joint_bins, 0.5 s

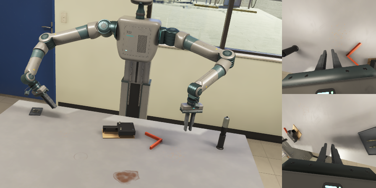R joints 28 73 -60 78 -60 71 12, 399 -498 83, -17 61 -78, -49 -73 -47, 19. L joints 79 63 -105 102 79 -66 65, 538 424 149, 0 0 -100, 38 -92 0, 21. Torso joints 848. Camera 2166 275 1020, -92 -9 -39, -14 99 10

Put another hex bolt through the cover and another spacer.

138 133 120 90 106 133 206 37 128 128 128 128 128 128 128 41 128
